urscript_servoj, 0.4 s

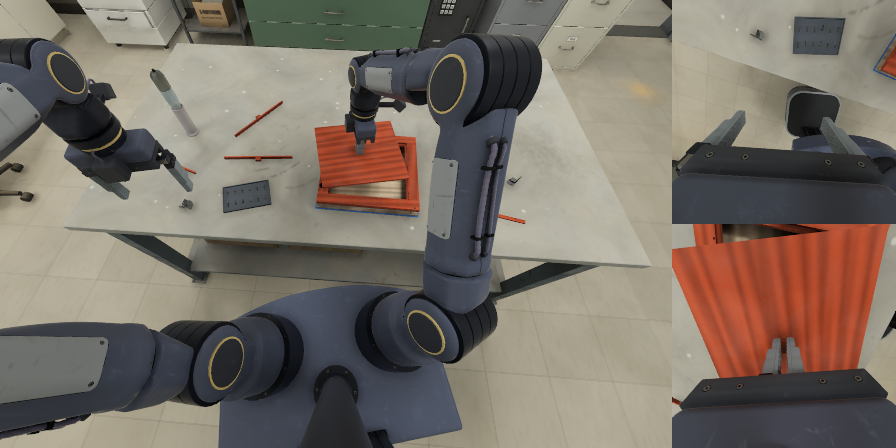R joints -17 44 -15 78 -11 62 103, 554 -161 126, 0 0 -100, -100 2 1, 8. L joints -12 1 -11 101 -20 79 5, 372 291 282, 0 0 -100, 0 -100 0, 110. Torso joints 455. Base. Camera 35 -8 689, 45 -7 -89, -16 -99 0
servoj([-0.3052, 0.7705, -0.2632, 1.3619, -0.1863, 1.0805, 1.7956]) # right
rq_move(238) # right
servoj([-0.2056, 0.0157, -0.1878, 1.7626, -0.3542, 1.3826, 0.0881]) # left
rq_move(0) # left
set_torso([0.455])
set_base([0.000, 0.000, 0.0000])

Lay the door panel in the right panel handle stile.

servoj([-0.3065, 0.7665, -0.2635, 1.3638, -0.1867, 1.0824, 1.7958]) # right
rq_move(255) # right
servoj([-0.2069, 0.0128, -0.1865, 1.7658, -0.3557, 1.3808, 0.0913]) # left
set_base([0.039, 0.095, -0.1364])
